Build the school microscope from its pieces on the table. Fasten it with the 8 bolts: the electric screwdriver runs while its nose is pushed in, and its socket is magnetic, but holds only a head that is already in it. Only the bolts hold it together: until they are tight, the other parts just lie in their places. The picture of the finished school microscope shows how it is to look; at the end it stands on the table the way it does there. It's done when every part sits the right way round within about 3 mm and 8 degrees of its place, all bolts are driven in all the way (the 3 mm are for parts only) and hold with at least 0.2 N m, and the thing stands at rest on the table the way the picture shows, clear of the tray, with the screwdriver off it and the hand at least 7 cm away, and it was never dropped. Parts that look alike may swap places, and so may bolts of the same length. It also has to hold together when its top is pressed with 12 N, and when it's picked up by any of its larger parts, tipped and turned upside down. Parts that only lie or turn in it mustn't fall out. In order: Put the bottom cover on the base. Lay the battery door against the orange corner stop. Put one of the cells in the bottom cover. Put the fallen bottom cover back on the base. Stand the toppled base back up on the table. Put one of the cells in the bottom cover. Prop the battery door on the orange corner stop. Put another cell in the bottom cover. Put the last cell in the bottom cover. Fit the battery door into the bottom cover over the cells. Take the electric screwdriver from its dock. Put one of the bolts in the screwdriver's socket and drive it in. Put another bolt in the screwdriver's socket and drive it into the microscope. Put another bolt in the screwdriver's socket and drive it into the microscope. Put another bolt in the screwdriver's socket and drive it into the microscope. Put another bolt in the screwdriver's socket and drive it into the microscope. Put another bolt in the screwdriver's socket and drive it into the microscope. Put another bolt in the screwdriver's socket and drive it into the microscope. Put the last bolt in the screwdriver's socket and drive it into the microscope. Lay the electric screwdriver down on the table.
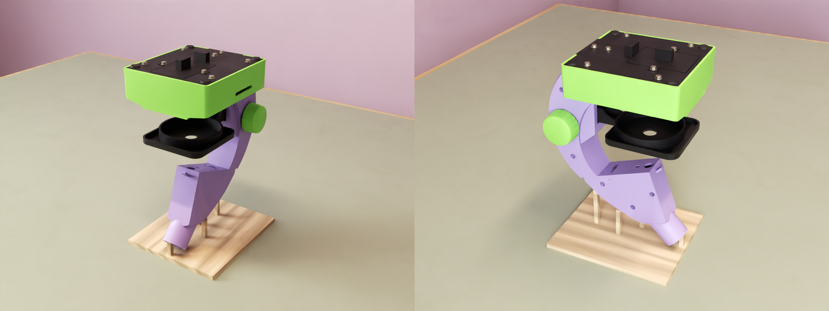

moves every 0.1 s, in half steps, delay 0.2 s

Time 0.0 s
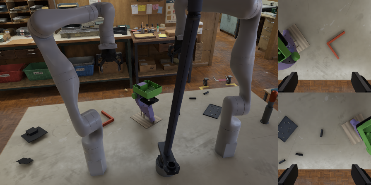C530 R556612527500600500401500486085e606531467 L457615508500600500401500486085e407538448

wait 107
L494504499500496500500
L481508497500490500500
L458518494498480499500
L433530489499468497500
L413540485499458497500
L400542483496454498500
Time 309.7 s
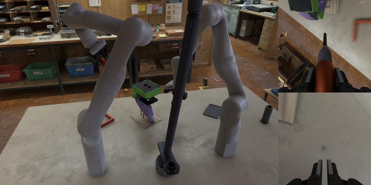C530 R555687515500600500560500580008e575540480 L442606513517584552432548445034e495544433

L436566498504478500500
L454550498502484501500
L469530499502488501500e493500517
L485514499
hold
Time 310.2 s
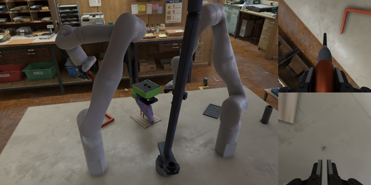C530 R555687515500600500560500580008e575540480 L425624512508582556444550434034e490542438

hold
hold
hold
hold
hold
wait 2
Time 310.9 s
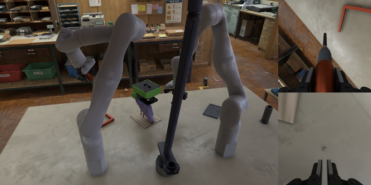C530 R555687515500600500560500580008e575540480 L424625512507582556445550433034e490542438

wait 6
R499500497500506500500
R500500491500516500500
R501510489500526500500
R500526491500538500500
R502534496500540500500
R501528498500534500500
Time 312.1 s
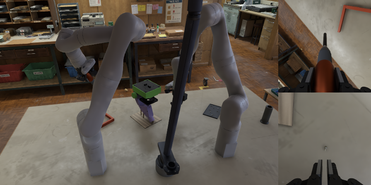C530 R555690514500600500574500567008e572541480 L424625512507582556445550433034e490542438

R500518500502522501500
hold
hold
hold
hold
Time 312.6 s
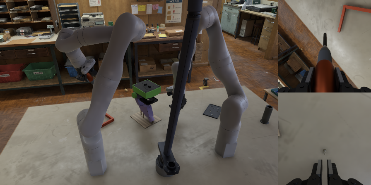C530 R555694513500600500585500553008e569543482 L424625512507582556445550433034e490542438

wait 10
R500502500
R499512502500496500500
R499522502498490499500
R502530501498488499500
R502534501500488500500
R501526498
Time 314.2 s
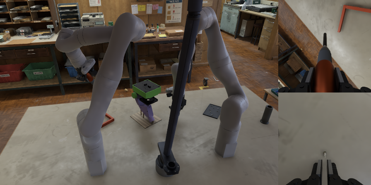C530 R555698514500600500581500558008e567546486 L424625512507582556445550433034e490542438

R501516498
hold
R500504500
hold
R500504500500500500492
hold
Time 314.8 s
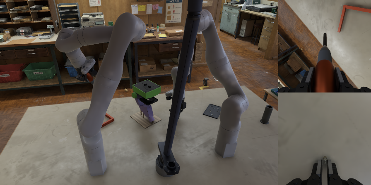C530 R555702514500600500580500560008e566548489 L424625512507582556445550433034e490542438

hold
hold
hold
hold
hold
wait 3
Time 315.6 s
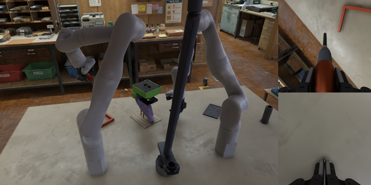C530 R555702514500600500580500560002e566548489 L424625512507582556445550433034e490542438

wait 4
R500498500 L503498499501504503500
R498484499 L507494499502516510500
R504462500 L515492501502528517500
R520438501 L521490502502538522500
R538424502499496502500 L527490501502546526500
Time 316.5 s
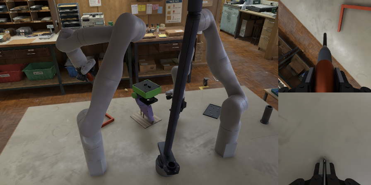C530 R555698513500600500580500560002e568545486 L426624512507582556434546441034e490542436

R548412503500492509500 L528488499504548527500e502498471
R544418503501486514500 L525488500505544525500
R522434501501480519500 L521490500503534520500
R505452498501478519500e573480469 L516492500501526514500
R498456499502478522500 L516494500501524514500
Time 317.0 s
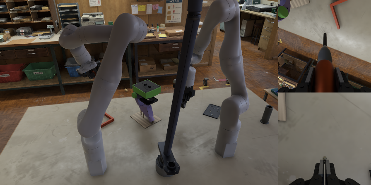C530 R565677514490600501573506568002e590533471 L433621512510583555408529474034e490541429

R499456497502478522500e561488471 L516494500503526515500
R498452499505478521500 L513492500503526515500
R497452501507480522500e544492464 L513492500502524513500
R497452501505480521500 L515494501502524513500
R498454499505480521500e529496470 L515494501504526514500
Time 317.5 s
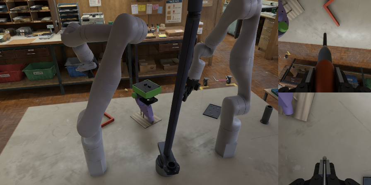C530 R564665513472596502555515582002e605530462 L437620512512583554401516497034e490540424

R498454499507480522500 L516492500504526514500
R499456497508482523500e519498472 L514492499503524515500
R500456500509482521500 L515494501503524515500
R498456499509480521500 L515494501504526514500
R496454500510480524500e512500486 L516492500504528514500
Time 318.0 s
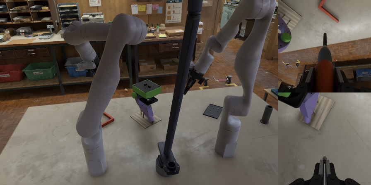C530 R564652513454589503537516592002e610529453 L441619512513584553402502521034e489540420

R493454501512480524500 L516492500503530515500
R486458501514478525500 L518492500504532518500
R473468499517478527500e524502510 L521492500506534519500
R464476499519480528500 L523490499506536519500
R462484500516482525500e533506522 L525490500505540521500e495498484
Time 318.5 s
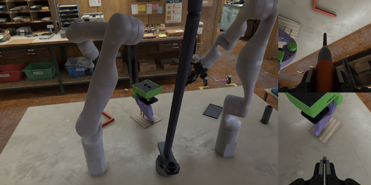C530 R561641513436577503515509598002e613529450 L446617512516584552413487548034e487539415

R465492502513488518500 L527490501507544524500
R478498499508492511500 L530490500509548525500
R489500499 L527488501509548525500
L527488501508550523500
R500500500 L529488502510550524500
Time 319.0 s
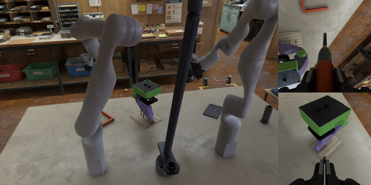C530 R554639513426567503504500600002e618530455 L453614512519584550446466577034e484538409

L529486502512550524500e483496484
L527488501509548525500
L528488499510548524500
L530488500512550524500
L530488500512550524500
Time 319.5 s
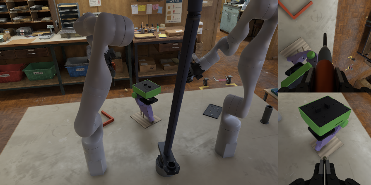C530 R553639513426567503504500600002e618530455 L460612513523585548495452587034e478536404

L530488500511550522500
L530488500513548523500
L529488502513548523500e484496492
L530488500513550523500
L529488502513550523500
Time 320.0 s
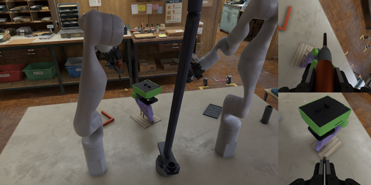C530 R554639513426567503504500600002e618530455 L469609513526585546545447572034e472534401

L530488503515550524500
L530490500514550521500
L530488500514550521500
L529486502516548522500
L531488501517548520500
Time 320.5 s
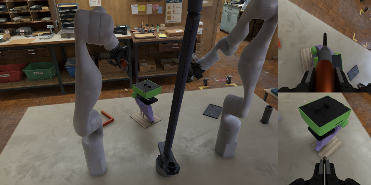C530 R554639513426567503504500600002e618530455 L476606513529585544582454534034e464533400

L529488502517550520500e480496503
L529488502517550520500
L530488500517550520500
L530490500517548520500
L529488502517548520500
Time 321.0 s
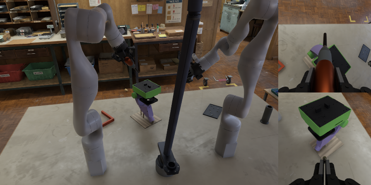C530 R554639513426567503504500600002e618530455 L484603513532585542595471486034e458531401

L530488500517550520500
L528486499519550519500
L528488499517548518500
L530488500519548519500
L529488502519550519500
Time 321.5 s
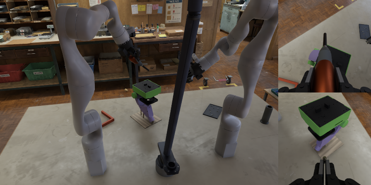C530 R554639513426567503504500600002e618530455 L492600513535585540581494441034e452530403

L530488500519550519500
L526488502518548517500
L529488502518548517500
L528488503520550517500
L530486500522550518500
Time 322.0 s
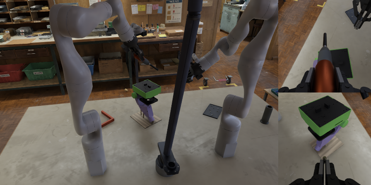C530 R554639513426567503504500600002e618530455 L500597514538584538544519412034e446529408

L527488501523548517500
L529486502521548516500
L526488502521548516500
L530488500521548516500
L531488501521550516500
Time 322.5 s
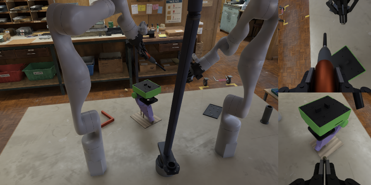C530 R554639513426567503504500600002e618530455 L507594514541584536496541409034e443529413

L530490503523550517500
L531488501524548515500
L530488498524548515500
L527488501524548515500
L528492499522548514500
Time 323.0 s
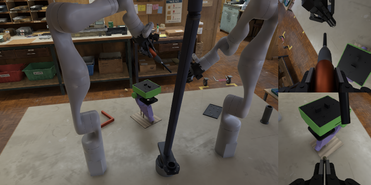C530 R554639513426567503504500600002e618530455 L516591514544583534450554432034e440528419

L528496499522548514500
L524500501524548515500e486502531
L521508500525548513500
L518510500526546511500
L516516500521540511500
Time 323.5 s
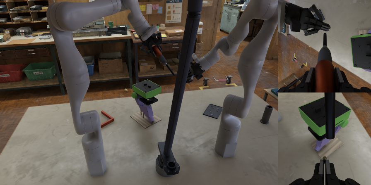C530 R554639513426567503504500600002e618530455 L523591514547582531420555475034e437529427

L512516499518532509500
L507510499511520506500
L502502501504508502500
hold
hold
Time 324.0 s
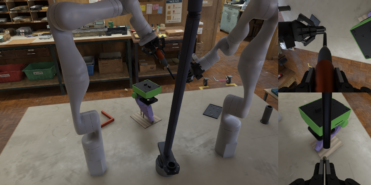C530 R554639513426567503504500600002e618530455 L525595514549582530414550503034e435529430

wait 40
L501500498
L504506497
L506512497
L509516496
L510516498
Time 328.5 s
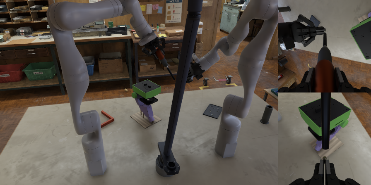C530 R554639513426567503504500600002e618530455 L526596514549582529414550503034e436529430

L508512498
L504506500
L502502501
hold
hold
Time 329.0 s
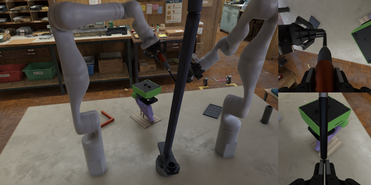C530 R554639513426567503504500600002e618530455 L528599513549582530414550503034e435529432

L498500499
hold
L499500497
L504500497
L505498498
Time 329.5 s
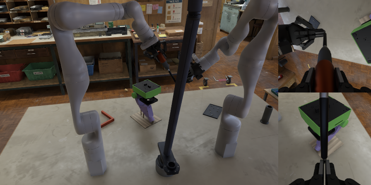C530 R554639513426567503504500600002e618530455 L527599513549582529414551503034e436529431

R500498500 L504498500
L501500503
L500502504
hold
L500504500
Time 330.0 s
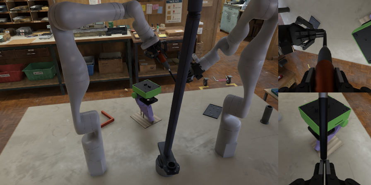C530 R554639513426567503504500600002e618530455 L528599513549582529414550503034e435529432

L501506498
hold
hold
hold
hold
hold
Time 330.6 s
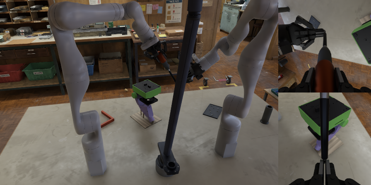C530 R554639513426567503504500600002e618530455 L528600513549582530414551503034e435529432

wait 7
L503504499
L505506498
L505508498
L505510498
hold
hold
L501502498500502500500
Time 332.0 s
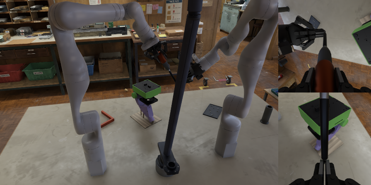C530 R554639513426567503504500600002e618530455 L528601513549582530414551503034e436529432

L498496499
hold
hold
hold
hold
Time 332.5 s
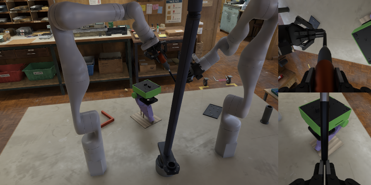C530 R554639513426567503504500600002e618530455 L528600513549582530414550504034e435529432

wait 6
L500500500
hold
hold
L503504499
L504510500
L506512501
L506512501
hold
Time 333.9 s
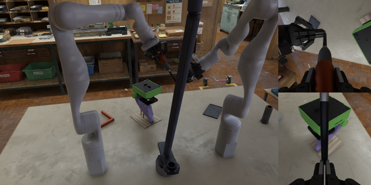C530 R554639513426567503504500600002e618530455 L529601514549582530414551503034e435529432

L502506496
L499500497
L502494496
R496498500 L503496499
hold
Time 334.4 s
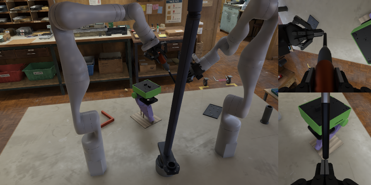C530 R554639513426567503504500600000e618530454 L528601514548582530413549503034e436529432

hold
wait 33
R498500499500500500514
R498500499500500500505
hold
hold
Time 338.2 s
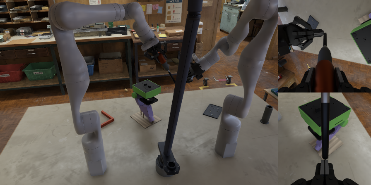C530 R554639513426567503504500600001e618530455 L528601514548582530413549503034e436529432

hold
R500500500
hold
hold
L500496500
R509496500 L496488500
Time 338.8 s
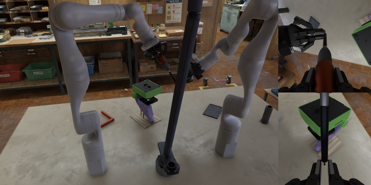C530 R553639513426567503504500600011e618530455 L528601513549582529414550504034e435529433

R522494501499500502497 L487478500
R541498504492508498500 L467462489502498508500
R554506504482516495500 L447454476503498520500
R549514506475524491500 L436454466502500530500
R536524508467532489500e493500510 L429466460501500537500
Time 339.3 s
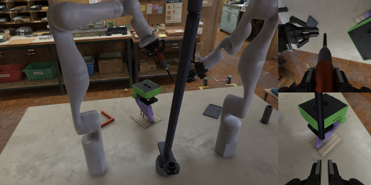C530 R561638513427568503510506599007e618530453 L522594511544584531411545504034e437529425

R529528509464536487500e484500514 L430476456501500541500
R531528510465538486500 L434488454501500546500
R533530511465538486500e484500514 L442502465500498543500
R533534511466540487500 L467516480500500530500
R533534511469542486500e482502517 L488522493500500518500
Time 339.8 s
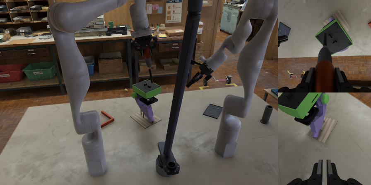C530 R571646516436577503543533584007e615530457 L504589500510594532401509504034e439528423

R534532509470542484500 L498516499
R533530511470542484500e477502517 L500504500
R533530511471542487500
R535530512474544486500e476504524
R537532511474546486500e472504523
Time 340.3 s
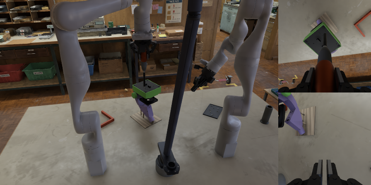C530 R580655519447585502575546548007e611531463 L503592499503595532400502504034e438529428

R536530510474546484500 L500498500499500502500
R536530510476546485500
R535530512478544486500
R533532511481544485500e483506523
R533530511482546486500
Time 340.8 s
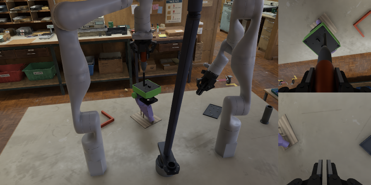C530 R590663521459591501591541501007e607532470 L503592499502595531400501504034e438529429

R535530507482548486500
R534530509482548486500
R534532509483548484500
R536532510485550485500
R533532511488550484500
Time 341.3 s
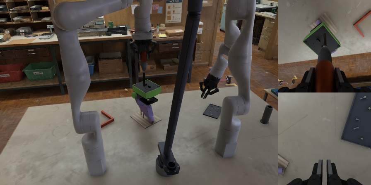C530 R599671524471596501585526454007e603534477 L503592499502595531400501504034e438529429

R531534510488550484500
R527534510488552484500
R525536509490552485500
R521538507492550485500
R518540505495552484500
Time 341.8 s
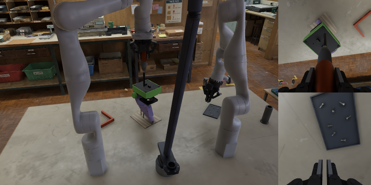C530 R607681527485599500555509417007e597538486 L503592499502595531400501504034e438529429

R512540502497552485500
R509540500496550486500
R504534500498540487500
R502526501498528490500
R500514500500514496500
